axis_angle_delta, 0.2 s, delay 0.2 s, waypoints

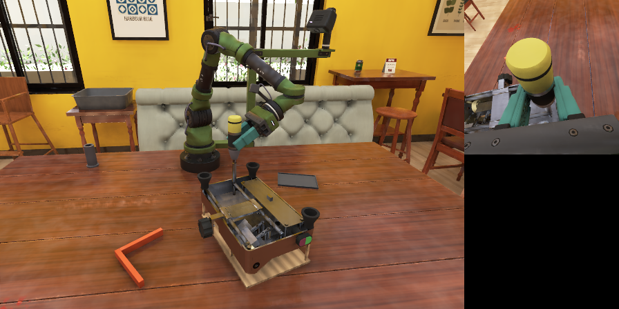R 351 99 241, 22 -80 -56, -97 -26 -1, 37. Camera 1075 -5 535, -90 12 -42, 13 99 1

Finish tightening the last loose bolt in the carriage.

position: 0.1 -0.1 -0.5; rotation: -0.15 0.05 0.99 0.6; gripper: 0.0
